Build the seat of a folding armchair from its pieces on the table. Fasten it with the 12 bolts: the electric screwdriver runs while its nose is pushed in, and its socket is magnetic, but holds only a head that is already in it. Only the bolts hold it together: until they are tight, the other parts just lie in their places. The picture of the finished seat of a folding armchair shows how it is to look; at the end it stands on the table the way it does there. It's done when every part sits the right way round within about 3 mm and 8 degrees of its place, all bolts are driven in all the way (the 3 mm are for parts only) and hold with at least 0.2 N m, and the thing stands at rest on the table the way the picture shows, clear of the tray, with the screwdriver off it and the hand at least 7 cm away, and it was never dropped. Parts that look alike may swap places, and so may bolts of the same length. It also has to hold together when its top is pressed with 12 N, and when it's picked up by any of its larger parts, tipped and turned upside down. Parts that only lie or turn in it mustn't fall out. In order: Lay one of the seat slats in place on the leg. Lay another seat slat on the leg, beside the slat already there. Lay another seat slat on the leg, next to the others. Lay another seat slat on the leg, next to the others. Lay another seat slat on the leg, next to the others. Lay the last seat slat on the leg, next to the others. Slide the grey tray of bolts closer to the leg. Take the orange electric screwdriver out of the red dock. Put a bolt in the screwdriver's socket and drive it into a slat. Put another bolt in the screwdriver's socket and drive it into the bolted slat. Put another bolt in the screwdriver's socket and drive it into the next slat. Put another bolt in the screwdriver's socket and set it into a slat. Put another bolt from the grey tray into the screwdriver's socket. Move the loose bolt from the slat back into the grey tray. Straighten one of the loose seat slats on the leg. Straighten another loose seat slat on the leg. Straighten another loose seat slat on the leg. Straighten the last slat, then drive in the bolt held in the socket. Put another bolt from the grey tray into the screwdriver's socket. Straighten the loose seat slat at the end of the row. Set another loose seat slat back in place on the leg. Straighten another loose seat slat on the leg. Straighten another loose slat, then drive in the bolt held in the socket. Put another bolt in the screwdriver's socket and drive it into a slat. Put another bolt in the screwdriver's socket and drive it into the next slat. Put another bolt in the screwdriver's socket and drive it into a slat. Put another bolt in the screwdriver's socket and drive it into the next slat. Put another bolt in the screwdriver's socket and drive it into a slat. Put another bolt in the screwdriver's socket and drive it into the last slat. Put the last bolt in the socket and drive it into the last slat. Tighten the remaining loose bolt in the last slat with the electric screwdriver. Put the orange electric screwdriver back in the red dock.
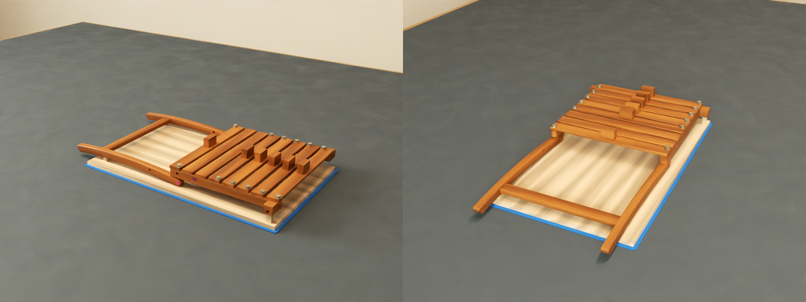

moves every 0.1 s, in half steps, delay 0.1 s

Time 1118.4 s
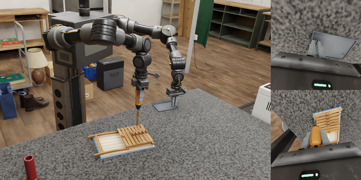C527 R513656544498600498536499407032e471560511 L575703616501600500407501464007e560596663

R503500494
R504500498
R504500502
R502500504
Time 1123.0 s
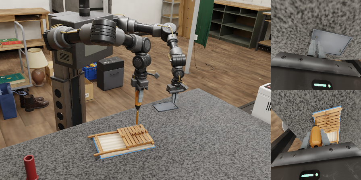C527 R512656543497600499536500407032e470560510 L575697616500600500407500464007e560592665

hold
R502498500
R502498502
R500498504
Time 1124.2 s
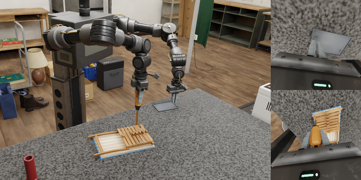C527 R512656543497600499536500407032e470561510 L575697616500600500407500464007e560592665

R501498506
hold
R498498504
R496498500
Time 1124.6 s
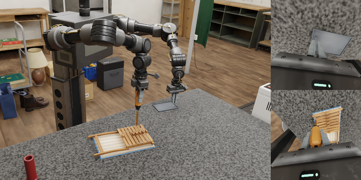C527 R512656543497600498536499407032e470561510 L575697616500600500407500464007e560592665

R498498498
R500498498
hold
hold
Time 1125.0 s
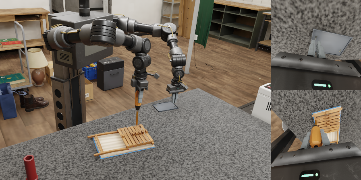C527 R512656543497600499536500407032e470561510 L575697616500600500407500464007e560592665

hold
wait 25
L494496499500496500500
L486490497500490500500
R500498502 L479482494500476500500
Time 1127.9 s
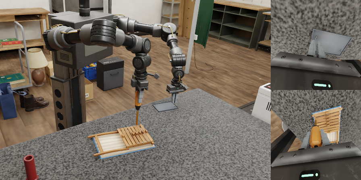C527 R512656543497600499536500407032e470561510 L574697616500600500408500462007e560592665

R502500502 L473476491500460500500
L473480493500444500500
R504498502 L481490494500434500500e502504504
R502498500e502496504 L484500496500428500500
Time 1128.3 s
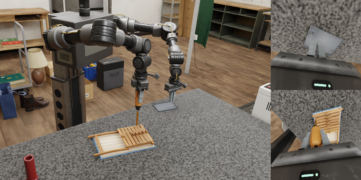C527 R512657543497600499536500407032e471561511 L569693615500600500423500436007e560591666

R500500498 L484500496500426502500
R500500498 L486500499500424502500
L486504499500426500500
L486502497500424500500
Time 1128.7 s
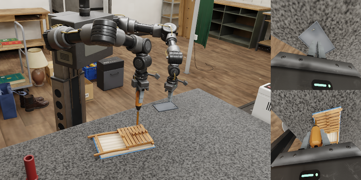C527 R513657543497600499536500407032e471561511 L566693614500600499465499406007e560594667

R502498502 L486502497500426500500
L486502497500426500500
R500498502 L486500495500426500500
R498498502 L486502497500424500500
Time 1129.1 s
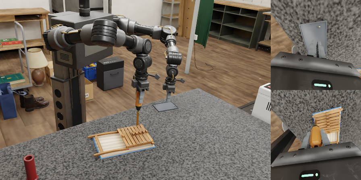C527 R513657543497600498536500407032e471561511 L564694613500600499509499400007e560597668

R496498500 L486504497500424500500
L486504499500424500500
R498498498 L488502499500426500500
R500498498 L488502499500426500500e499498494
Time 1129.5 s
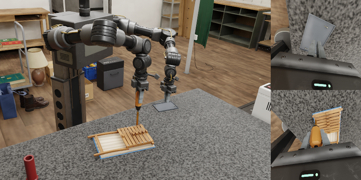C527 R513657543498600499536500407032e471561511 L561694613500600499563499423007e560602669

R502500498 L486502499500426500500
R504500500 L484502496500426500500e499498494
R502500502 L482502496500426502500e501496492
R500498504 L486500495500426500500
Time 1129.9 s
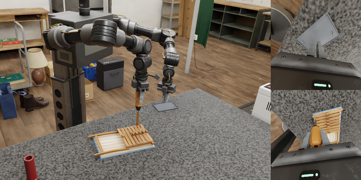C527 R513657543497600499536500407032e471561511 L558695612500600500593500464007e559601667

R498500504 L486502495500426500500e499504494
R498500502 L486502495500426500500
R498500498 L486502497500428500500e499494490
L478506496500442500500
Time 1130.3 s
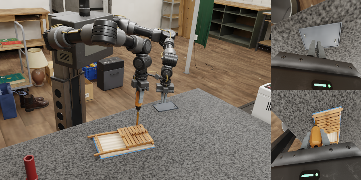C527 R513657544497600498536499407032e471561511 L556695611500600500599500514007e559602666

R502500498 L469508491500460500500
L461510490500478502500
L463510490
L476506496500498500500
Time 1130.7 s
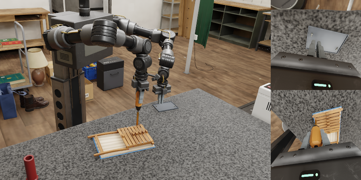C527 R513657543497600499536500407032e471561511 L550697610500600500592500538007e559603664

L488504499
hold
hold
hold
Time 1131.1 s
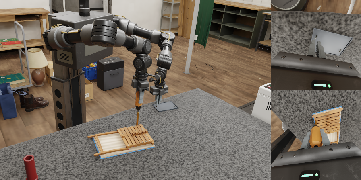C527 R513657543497600499536500407032e471561511 L547698609500600500592500539007e558605663

hold
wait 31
R500504500 L498506502
R500510500 L496516504
R502512500 L496522504
